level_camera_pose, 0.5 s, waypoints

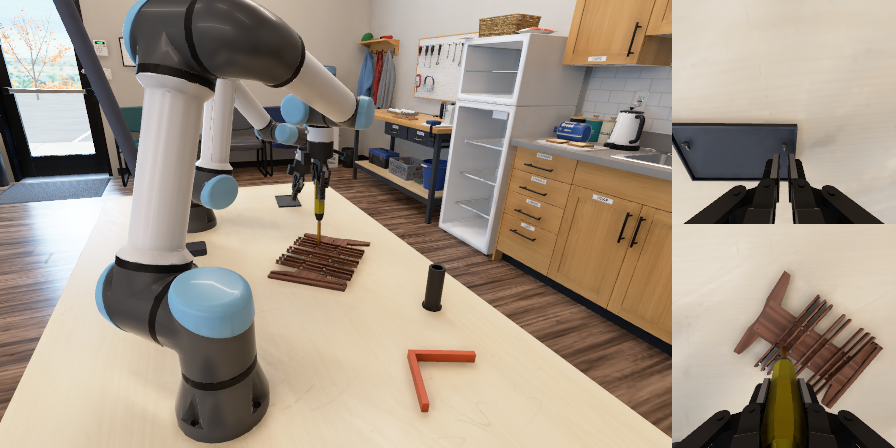R -38 325 1076, 0 100 -1, 32 -1 -95, 28. L -159 473 1497, -26 96 -8, 27 0 -96, 8. Camera 521, 1 37 93, 100 -3 0
R490581519500600499532499405028 L460618624474596492527500404008

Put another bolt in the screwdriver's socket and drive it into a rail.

R490583519501600500532500405019 L460618624474596493526500404009
